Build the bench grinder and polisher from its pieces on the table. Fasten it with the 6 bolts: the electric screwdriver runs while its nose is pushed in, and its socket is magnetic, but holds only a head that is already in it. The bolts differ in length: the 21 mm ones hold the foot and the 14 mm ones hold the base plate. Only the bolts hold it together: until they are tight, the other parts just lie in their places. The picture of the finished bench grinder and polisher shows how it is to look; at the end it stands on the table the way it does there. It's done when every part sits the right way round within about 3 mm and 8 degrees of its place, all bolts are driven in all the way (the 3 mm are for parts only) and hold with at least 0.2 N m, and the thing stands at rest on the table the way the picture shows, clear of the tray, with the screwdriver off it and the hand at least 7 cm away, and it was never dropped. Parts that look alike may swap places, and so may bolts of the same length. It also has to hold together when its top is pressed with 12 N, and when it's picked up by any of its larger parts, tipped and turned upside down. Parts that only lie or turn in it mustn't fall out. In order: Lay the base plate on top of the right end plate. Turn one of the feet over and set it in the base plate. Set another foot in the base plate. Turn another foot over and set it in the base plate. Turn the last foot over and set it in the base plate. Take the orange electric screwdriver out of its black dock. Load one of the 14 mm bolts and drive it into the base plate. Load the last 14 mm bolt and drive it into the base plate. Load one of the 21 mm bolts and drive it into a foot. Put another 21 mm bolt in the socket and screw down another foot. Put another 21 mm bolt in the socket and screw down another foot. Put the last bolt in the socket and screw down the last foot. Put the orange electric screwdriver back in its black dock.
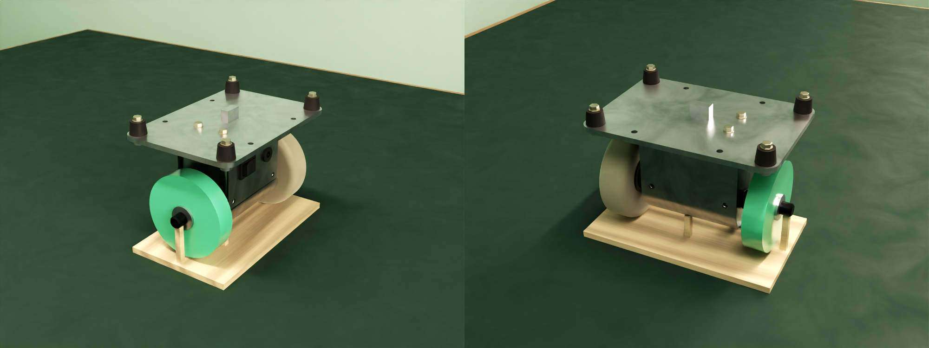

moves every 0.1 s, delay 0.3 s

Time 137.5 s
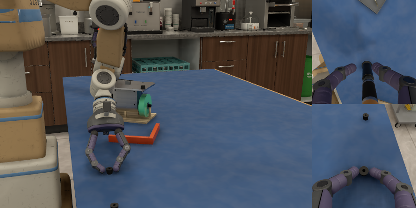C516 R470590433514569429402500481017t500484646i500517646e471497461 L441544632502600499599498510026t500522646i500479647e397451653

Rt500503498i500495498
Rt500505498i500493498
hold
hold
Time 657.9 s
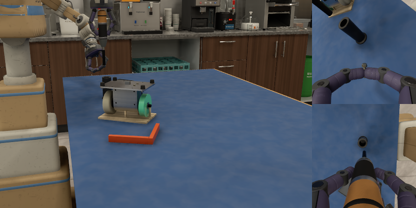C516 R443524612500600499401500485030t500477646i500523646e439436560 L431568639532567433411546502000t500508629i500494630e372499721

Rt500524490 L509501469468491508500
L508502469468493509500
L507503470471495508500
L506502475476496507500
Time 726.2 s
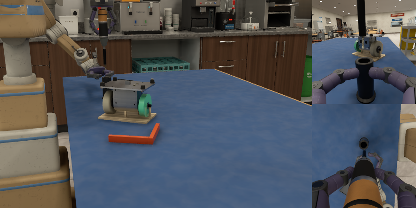C516 R444522608501600500401501484030t500477646i500523646e441436556 L440569616544504410410502456014t500515630i500485631e367528695

R517493463 L489493537536508498500
R519497462 L489494537537510499500
R519499462 L488495536537512500500t500499501i500501500
R518499462 L489497535537514501500
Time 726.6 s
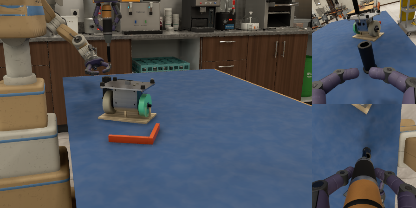C516 R451518594501600501401501484030t500477646i500523646e444432542 L435568629542535416409520464014t500516630i500485631e363516713

R517497464e500499472 L490498535536516503500t500499500
R517495463e495493473 L490498537536518505500
R517494463500500500500e493492475 L489498537535518508500
R517495462 L492498536533517510500
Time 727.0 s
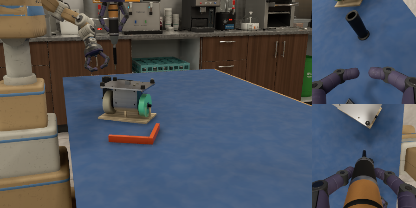C516 R459518579501600501401501484030t500477646i500523646e446433527 L430568645530574440406533493013t500515631i500486631e368500722

R518495461 L497498534529514511500e548470474
R518496462 L507500531522501511500e542469474
R517496463 L518502529515485509500e534475475
R516496464e495500483 L529506526508471506500e525488477
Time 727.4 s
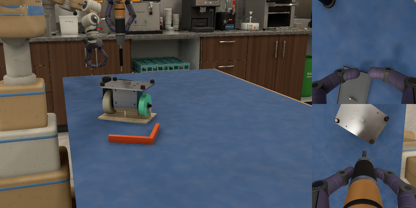C516 R466517565500600501401500484030t500477646i500523646e444431515 L425569660515595473406522527012t500514630i500486631e384489718

R515496464 L536511523503463502500
R516494463 L537518521501461500500
R516495464 L533523518501465500500
R516494466 L524521512501474499500
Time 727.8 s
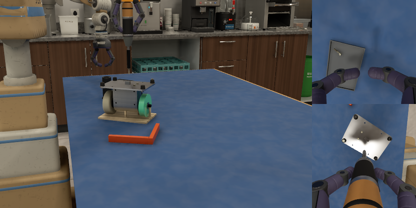C516 R475516547500600501401500484030t500477646i500523646e442432505 L432571675500600500401500517012t500514630i500486631e397480709

R515495467 L513517507501484499500
R512497472 L505510504
R508499480 L500504501500498499500
R503500490
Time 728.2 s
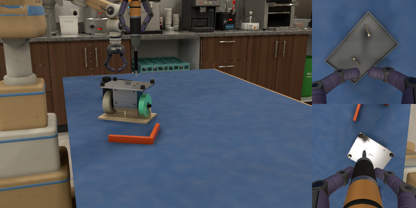C516 R483515532500600501401500484029t500477646i500523646e440433499 L447579683498600501405499469012t500514630i500486631e403485700

R500500498
hold
hold
hold
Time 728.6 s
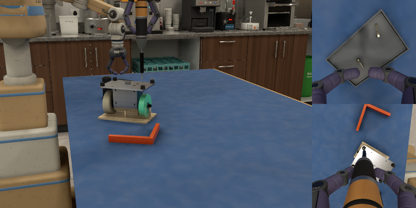C516 R487516522500600501401500484029t500477646i500523646e439434496 L449583684499600501407499462012t500514630i500486631e403488698

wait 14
R498500501
R498503501
R498506500
R498506500
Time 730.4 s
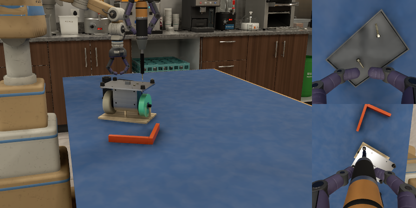C516 R487516522500600501401501484029t500477646i500523646e439434496 L449583684499600501407499462012t500514630i500486631e403488698

R499504501
hold
hold
hold
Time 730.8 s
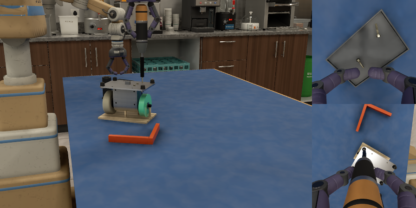C516 R487519522500600501401500484029t500477646i500523646e440436496 L449583684499600501407499462012t500514630i500486631e403488698

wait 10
R498498501
R498498502
R498498502
R498498501
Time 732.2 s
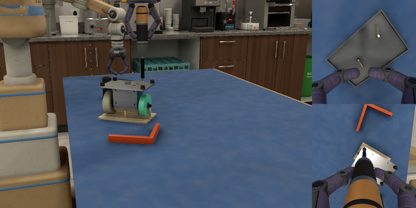C516 R488520522500600501401501484029t500477646i500523646e440436496 L449583684499600501407499462012t500514630i500486631e403488698

R498499500
R498499500
R498499500
hold
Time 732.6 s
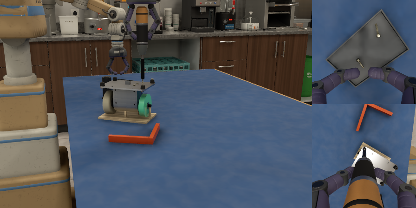C516 R488520523500600501401501484029t500477646i500523646e441436496 L449583684499600501407499462012t500514630i500486631e403488698

R498498501
R499498501
R498499501
R498500500
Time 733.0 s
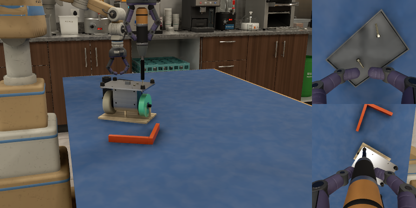C516 R488521523500600501401501484029t500477646i500523646e441437496 L449583684499600501407499462012t500514630i500486631e403488698

R498500500
R498499500
R497499501
R498500501
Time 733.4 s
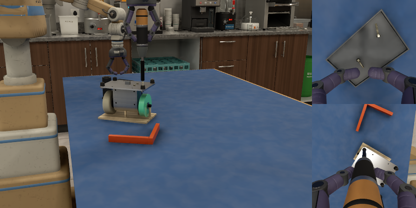C516 R488522522500600501401500484029t500477646i500523646e441437496 L449583684499600501407499462012t500514630i500486631e403488698

hold
R498498501
R498498501
R498499500
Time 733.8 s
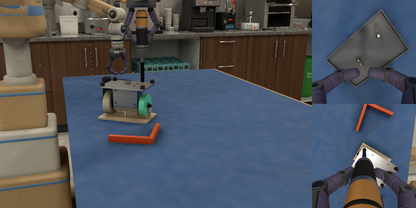C516 R488523522500600501401501484029t500477646i500523646e441438495 L449583684499600501407500462012t500514630i500486631e403488698

R498499500
R498499500
R498499501
R497499501
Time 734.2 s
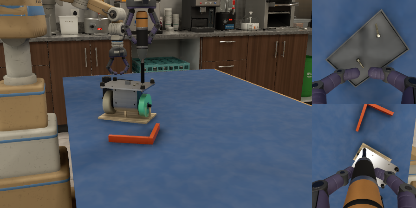C516 R488524522500600501401501484029t500477646i500523646e441438495 L449583684499600501407499462012t500514630i500486631e403488698

R498497501
hold
hold
hold
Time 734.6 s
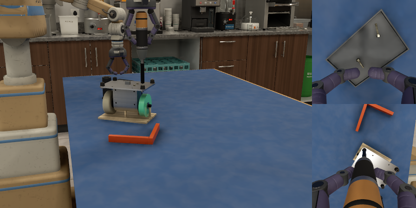C516 R487524522501600501401501484029t500477646i500523646e441438495 L449583684499600501407500462012t500514630i500486631e403488698

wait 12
R498498502
hold
R497498501
R496498500
R496498499
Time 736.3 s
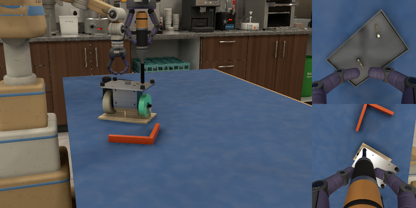C516 R487524523500600501401501484029t500477646i500523646e441438495 L449583684499600501407500462012t500514630i500486631e403488698

R497497498
R499497498
R500498499
R500498501
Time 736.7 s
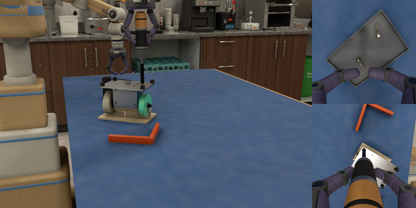C516 R487524522501600501401501484029t500477646i500523646e441438495 L449583684499600501407499462012t500514630i500486631e403488698

R500498502
hold
R498498502
hold
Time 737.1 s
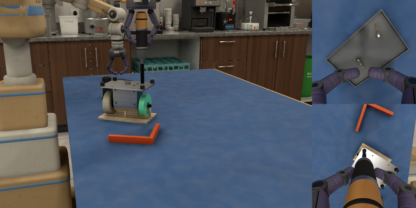C516 R487524522500600501401501484029t500477646i500523646e441439495 L449583684499600501407500462012t500514630i500486631e403488698

R497497501
hold
hold
hold
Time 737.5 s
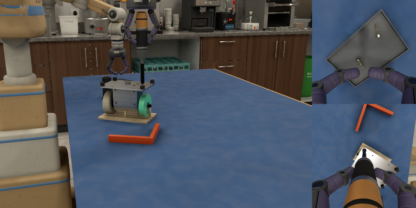C516 R487524522500600501401500484029t500477646i500523646e441439495 L449583684499600501407499462012t500514630i500486631e403488698

hold
Re509525495
hold
hold
R498498500
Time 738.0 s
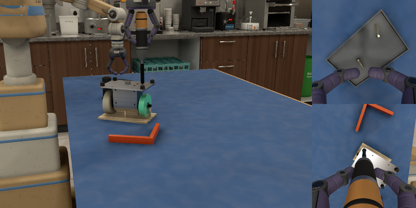C516 R487524523501600501401501484029t500477646i500523646e441438495 L449583684499600501407500462012t500514630i500486631e403488698

hold
hold
hold
hold
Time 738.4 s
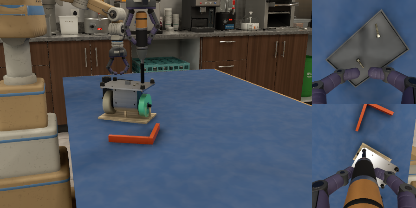C516 R487524522501600501401501484029t500477646i500523646e443445493 L449583684499600501407500462012t500514630i500486631e403487697

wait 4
R498499501
R498500501
R498501500
hold
hold
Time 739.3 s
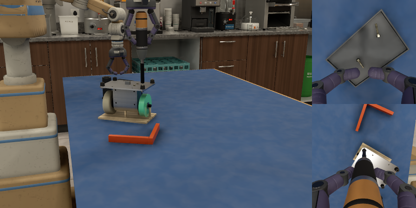C516 R487524523501600501401501484029t500477646i500523646e443445493 L449583684499600501407500462012t500514630i500486631e403487697

hold
R498501500
hold
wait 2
R499501501
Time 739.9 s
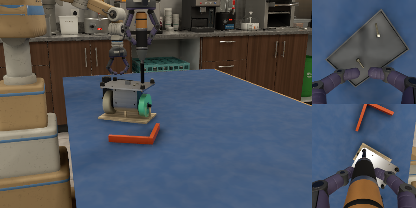C516 R487525523501600501401501484029t500477646i500523646e443445493 L449583684499600501407499462012t500514630i500486631e403487697

hold
hold
R498500500
R498501500
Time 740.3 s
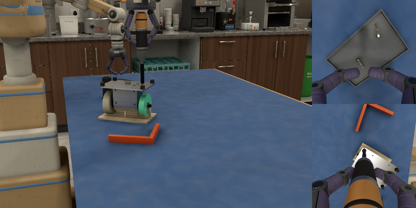C516 R487525522501600501401501484029t500477646i500523646e443445493 L449583684499600501407500462012t500514630i500486631e403487697

hold
hold
hold
hold
